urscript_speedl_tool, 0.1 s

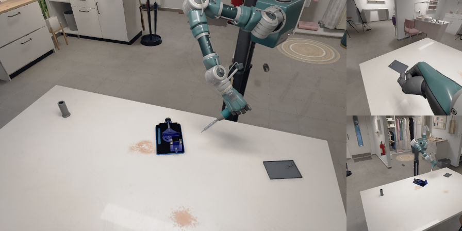R 328 669 784, 53 82 21, 31 4 -95, 0, tips 35 65 102, 20 40 65, 5 36 68, -9 30 66, -21 29 65. Base. Camera 886, 0 66 75, 100 0 0

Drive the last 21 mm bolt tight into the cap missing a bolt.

speedl(in_tool([-0.052, -0.002, -0.173, -0.28, 0.63, 0.13]), a=5)
rq_move(255)
set_thumb([0.000, 0.000, 0.000])
set_index([-0.001, 0.010, 0.005])
set_middle([0.000, 0.000, 0.000])
set_ring([0.000, 0.000, 0.000])
set_little([0.000, 0.000, 0.000])
set_base([0.000, 0.000, 0.00])
